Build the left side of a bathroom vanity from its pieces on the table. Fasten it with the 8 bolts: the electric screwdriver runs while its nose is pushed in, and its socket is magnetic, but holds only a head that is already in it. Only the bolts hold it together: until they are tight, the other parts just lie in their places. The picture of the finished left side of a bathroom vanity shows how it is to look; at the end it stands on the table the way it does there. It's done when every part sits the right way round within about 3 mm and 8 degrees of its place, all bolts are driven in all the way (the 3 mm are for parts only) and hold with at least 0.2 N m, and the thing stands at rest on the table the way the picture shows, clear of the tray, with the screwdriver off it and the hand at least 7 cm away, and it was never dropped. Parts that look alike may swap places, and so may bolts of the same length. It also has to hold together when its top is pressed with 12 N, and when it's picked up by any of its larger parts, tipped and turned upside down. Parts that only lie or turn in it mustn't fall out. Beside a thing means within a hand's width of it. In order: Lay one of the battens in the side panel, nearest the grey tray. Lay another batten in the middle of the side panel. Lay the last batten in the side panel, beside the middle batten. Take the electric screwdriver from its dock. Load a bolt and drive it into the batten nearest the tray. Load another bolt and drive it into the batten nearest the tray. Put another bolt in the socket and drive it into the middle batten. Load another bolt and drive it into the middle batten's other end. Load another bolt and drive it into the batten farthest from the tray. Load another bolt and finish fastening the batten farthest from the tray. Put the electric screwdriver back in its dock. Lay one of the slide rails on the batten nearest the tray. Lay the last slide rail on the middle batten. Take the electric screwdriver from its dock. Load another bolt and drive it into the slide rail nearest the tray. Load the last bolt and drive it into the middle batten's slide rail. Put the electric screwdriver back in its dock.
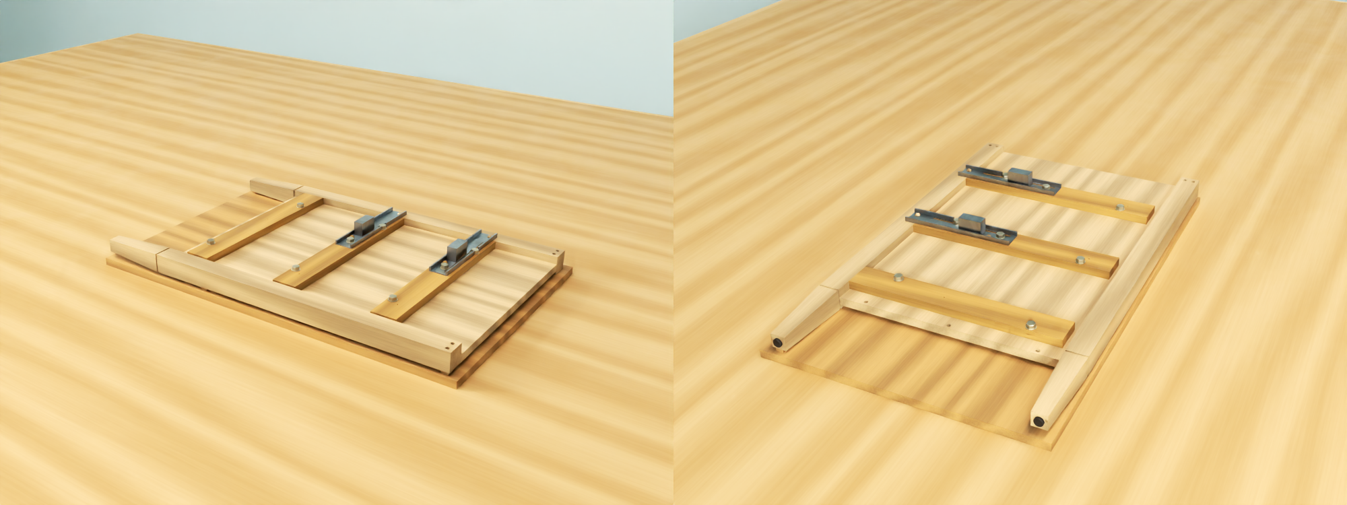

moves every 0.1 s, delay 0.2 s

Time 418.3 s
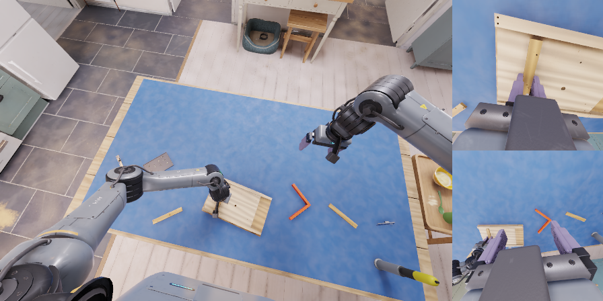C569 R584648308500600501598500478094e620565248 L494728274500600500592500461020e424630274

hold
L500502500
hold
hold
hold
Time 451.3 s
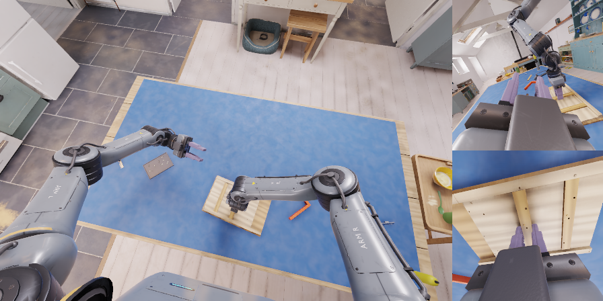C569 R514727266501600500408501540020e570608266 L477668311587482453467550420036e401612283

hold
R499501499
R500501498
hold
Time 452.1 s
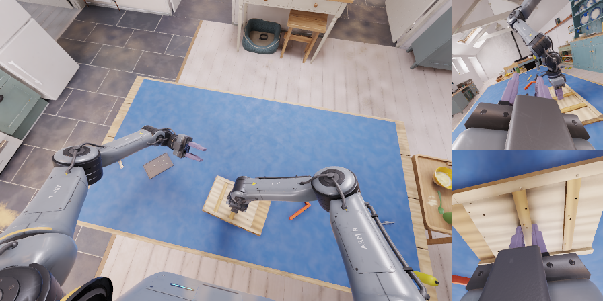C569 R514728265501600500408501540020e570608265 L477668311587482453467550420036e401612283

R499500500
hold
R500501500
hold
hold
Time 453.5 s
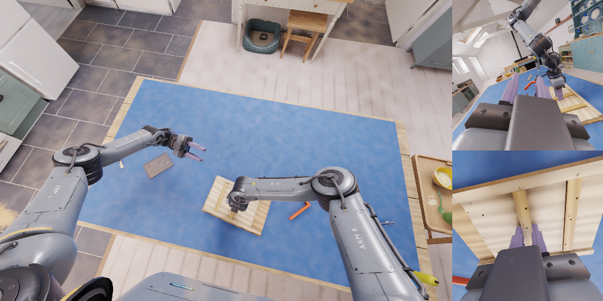C569 R514728265501600500408501540020e570609265 L477668311587482453467550420036e401612283

hold
hold
R500501499
R500502499
R499502499
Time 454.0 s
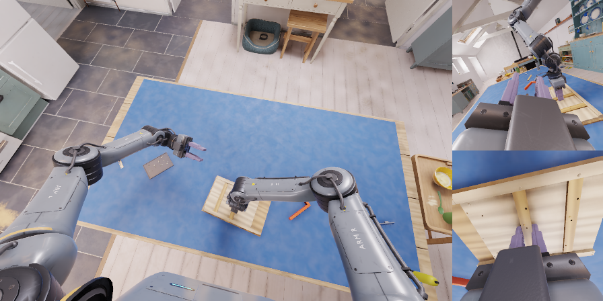C569 R514729265502600500408501540020e570609265 L477668311587482453467550420036e401612283

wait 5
R499501499500500500515
R499501499500500500512
hold
hold
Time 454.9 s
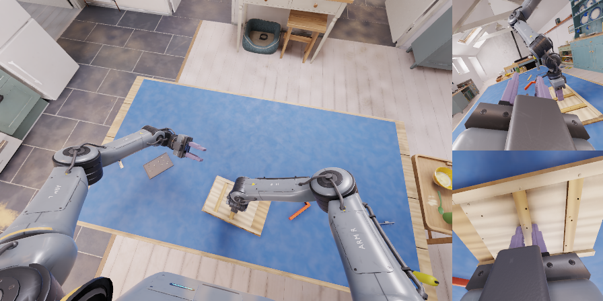C569 R514729265502600500408501540020e570609265 L477668311587482453467550420036e401612283

hold
hold
R499500500
R499496500
R500491500
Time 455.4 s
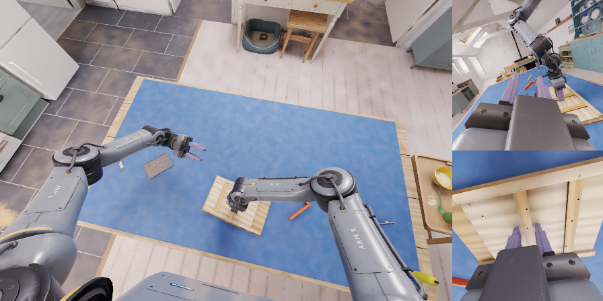C569 R514729265502600500408501540031e570609265 L477668311587482453467550420036e401612283

R501484501
R501479501
R501478501
R501481500
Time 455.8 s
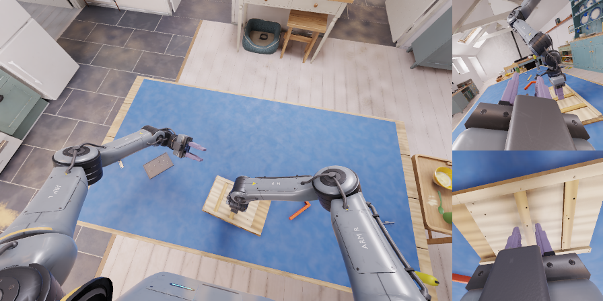C569 R514725265501600500408501540032e571607266 L477668311587482453467550420036e401612283

R500486500
R500491500
hold
hold
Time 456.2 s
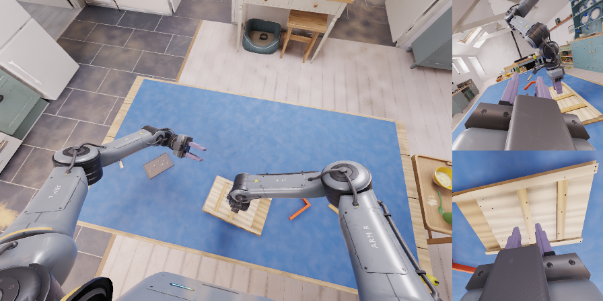C569 R514717265501600500408501540032e574603268 L477668311587482453467550420036e401612283

hold
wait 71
B499497500
B496487500
B493473500
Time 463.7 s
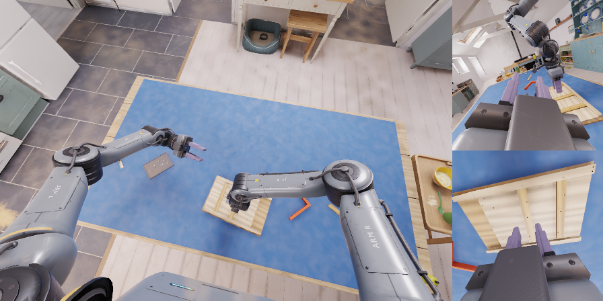C569 R514716265501600500408501540032e574602268 L477668311587482453467550420036e401612283

B490459500
B487450500
B485445501
B485445501
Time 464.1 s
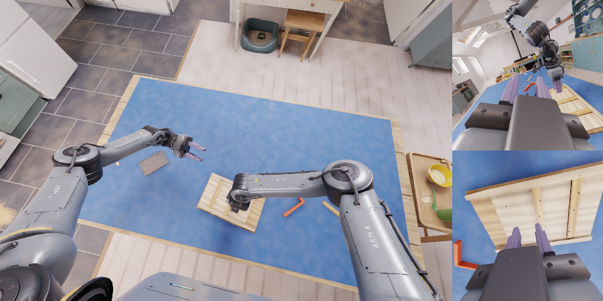C568 R516715265501600500408501540032e576602268 L479667310587482454467550420036e403611282

B486448500
B488455500
B491466501
B494479500
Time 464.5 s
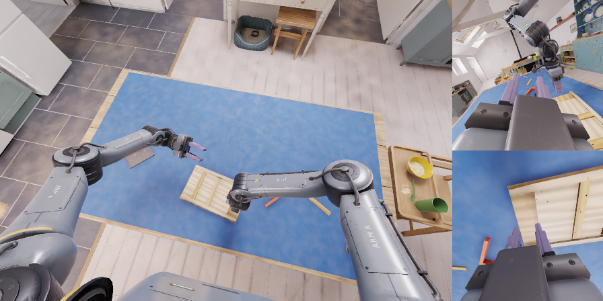C569 R516716262502600500408501539032e576602265 L478667307587482455468550419036e402611278

hold
hold
hold
hold
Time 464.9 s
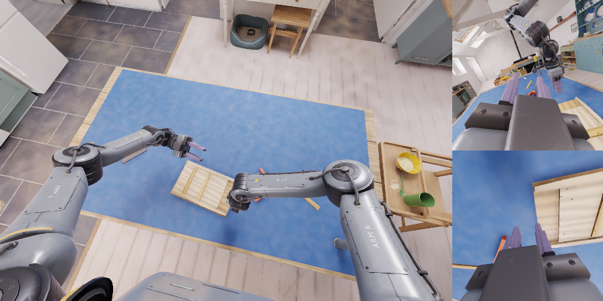C569 R514717265502600500408501540032e573603267 L476669310586482453467550420036e400613283

hold
hold
hold
hold
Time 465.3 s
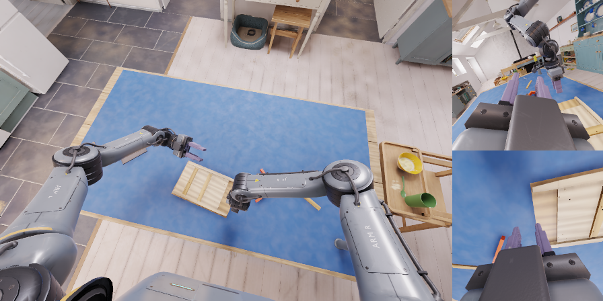C569 R512716266501600500409501541032e572602269 L476668312586482453466550420036e399612285

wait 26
R501500500500500500504
R507500500500504500500
R515500501500509500500
R528500501500517500500
R539500502500524500503
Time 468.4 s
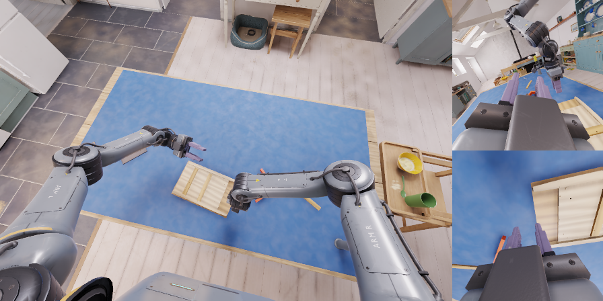C569 R514717265501600500409501542034e574603267 L476669311586482453467550420036e400613283

R545500504500527500500
R546499505500528501504
R547499506500529501500e540492479
R548498506500529500503
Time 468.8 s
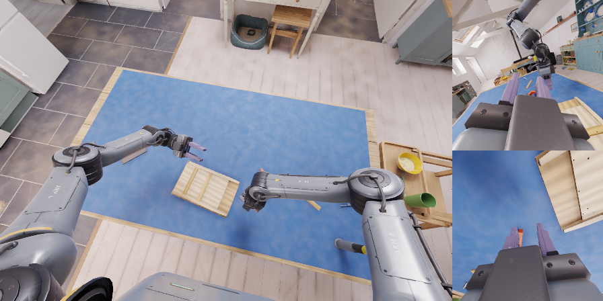C569 R530717266502600500428501570039e590603261 L476669311586482453467550420036e400613283

R547498505500529500500
R548499504500529500503
R549499503500528500500
R550499503500528500504e527490474
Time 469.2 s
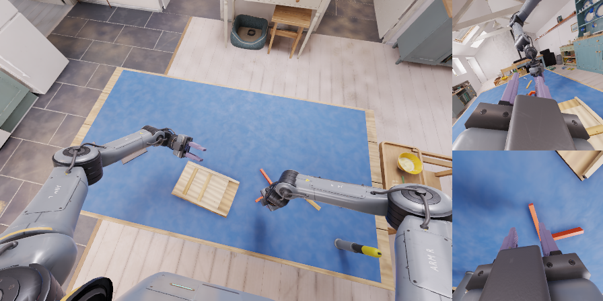C569 R551716268501600500466501594046e607599251 L476669311586482453467550420036e400613283

R549499504500529500500
R548499504500529500503
R548499504500529500500
R549499505500529500503
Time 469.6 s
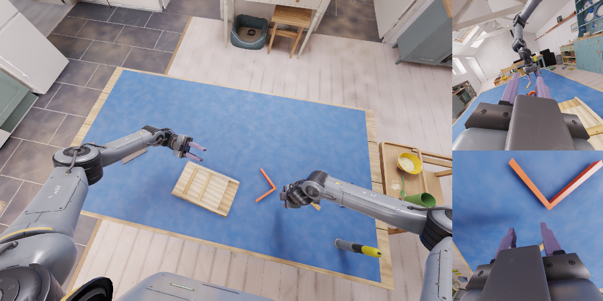C569 R573716269500600499510501599053e619596239 L476669311586482453467550420036e400613283

R548499505500528500500
R544499503500526500500e510493485
R534499502500520500500
R523499503500513500500
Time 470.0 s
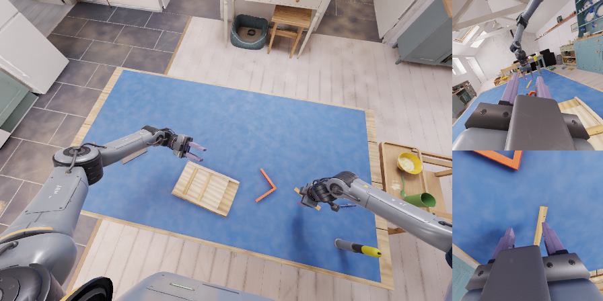C569 R594715271500600499552501585059e626593228 L476669311586482453467550420036e400613283

R511500501500506500500
R503500500500502500504
R500500500
hold
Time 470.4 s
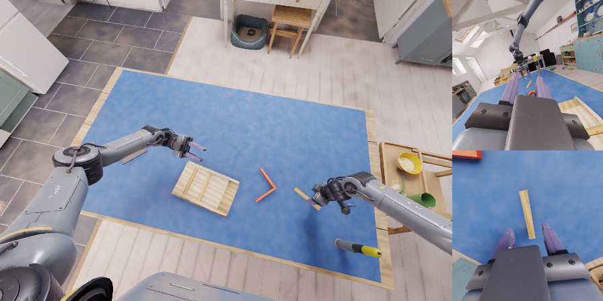C569 R605715272500600499570501572059e628592225 L476669311586482453467550420036e400613283

hold
R500500500500499500497
hold
hold
